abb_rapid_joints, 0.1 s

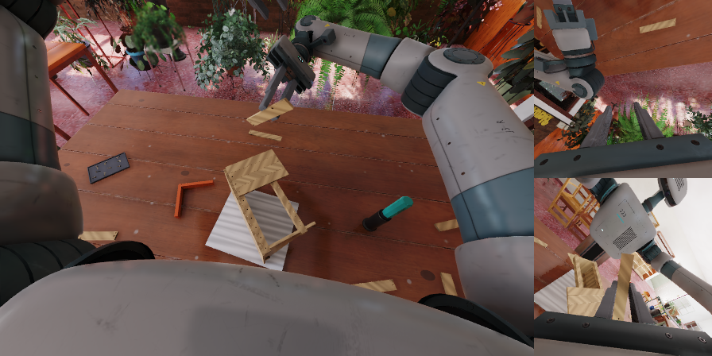R joints 90 8 -93 64 -15 107 38, 484 58 345, -93 27 -25, 3 74 68, 26. L joints 109 35 -87 84 101 -60 -137, 775 91 452, 48 -52 -71, 28 86 -43, 50. Torso joints 669. Base. Camera 125 12 620, 52 8 -85, 15 -99 0
T_ROB_R: MoveAbsJ [90.5,8.5,-92.8,63.6,-14.5,107.4,38.4], vmax, fine, tool0;
T_ROB_R: g_MoveTo 26.0;
T_ROB_L: MoveAbsJ [108.9,35.0,-87.4,84.5,100.6,-59.9,-137.0], vmax, fine, tool0;
T_ROB_L: g_MoveTo 50.2;
Set_torso [669.5];
Set_base [0.0,0.0,0.0];

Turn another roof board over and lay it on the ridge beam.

T_ROB_R: MoveAbsJ [93.0,8.2,-90.8,71.3,-27.5,106.2,25.2], vmax, fine, tool0;
T_ROB_R: g_MoveTo 0.2;
T_ROB_L: MoveAbsJ [107.0,26.3,-90.4,69.3,102.4,-64.0,-128.5], vmax, fine, tool0;
Set_base [0.0,0.1,0.0];
